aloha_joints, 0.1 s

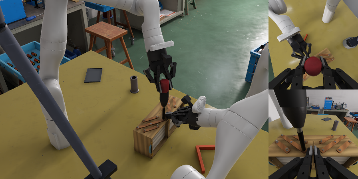R joints -10 50 -16 121 -76 58 -13, 388 -31 144, -13 92 -36, 99 14 0, 4. L joints 25 17 -5 95 -31 68 -84, 360 -12 306, -20 -46 -86, -91 41 0, 35. Camera -348 -544 945, 57 56 -60, 68 -73 -4
[0.443, 0.297, -0.079, 1.652, -0.540, 1.195, -1.465, 0.41, -0.169, 0.874, -0.283, 2.118, -1.327, 1.015, -0.226, 0.04]

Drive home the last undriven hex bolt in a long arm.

[0.443, 0.300, -0.078, 1.656, -0.539, 1.189, -1.463, 0.24, -0.165, 0.877, -0.280, 2.121, -1.328, 1.004, -0.223, 0.08]
